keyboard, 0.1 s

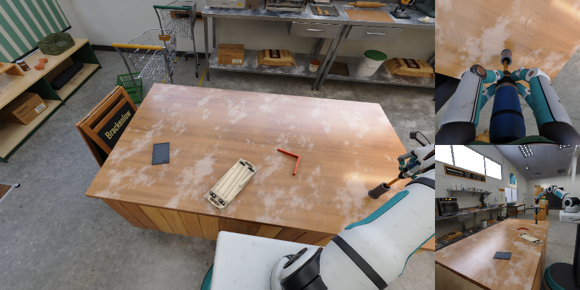R 782 675 395, 0 100 0, 75 0 -66, 29, tips 0 -25 146, 21 -6 146, 12 16 146, -12 18 146, -23 -8 146. Base. Camera 900, 0 78 62, 100 0 0

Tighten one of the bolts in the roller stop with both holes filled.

> r4 x14
